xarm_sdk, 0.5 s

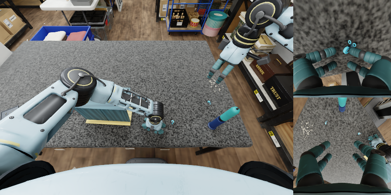R 452 -291 1099, 0 0 -100, -71 71 0, 56, tips 18 -36 131, 19 36 131, -19 36 131, -19 -36 131. L 327 -39 768, -5 1 -100, -34 -94 1, 25, tips 18 21 110, 19 -20 109, -19 -20 109, -19 20 109. Base. Head 0 58. Camera 122 -2 1448, 53 0 -85, 0 -100 0
right.set_servo_cartesian([452.3, -291.0, 1098.7, 179.8, 0.0, -135.0])
right.set_gripper_position(426)
right.move_thumb(18.3, -36.0, 131.3)
right.move_index(18.6, 36.1, 131.2)
right.move_middle(-18.6, 36.1, 131.1)
right.move_ring(-18.6, -36.1, 131.3)
left.set_servo_cartesian([327.1, -39.0, 768.4, 179.7, 2.7, -20.1])
left.set_gripper_position(188)
left.move_thumb(18.4, 21.4, 109.7)
left.move_index(18.6, -19.6, 108.9)
left.move_middle(-18.6, -19.7, 109.1)
left.move_ring(-18.6, 20.1, 109.3)
base.move(0.0, 0.0, 0.0)
head.move(0.1, 58.1)

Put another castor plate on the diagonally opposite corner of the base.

right.set_servo_cartesian([452.5, -290.6, 1098.8, 179.9, 0.0, -135.0])
right.set_gripper_position(429)
right.move_thumb(18.2, -36.3, 131.2)
right.move_index(18.6, 36.4, 131.2)
right.move_middle(-18.6, 36.6, 131.3)
right.move_ring(-18.6, -36.4, 131.3)
left.set_servo_cartesian([321.1, -54.1, 769.8, 179.8, 2.8, -20.1])
left.set_gripper_position(182)
left.move_thumb(18.4, 20.0, 109.4)
left.move_index(18.6, -19.7, 108.8)
left.move_middle(-18.6, -18.9, 109.0)
left.move_ring(-18.6, 19.4, 109.2)
base.move(0.0, 0.1, 0.0)
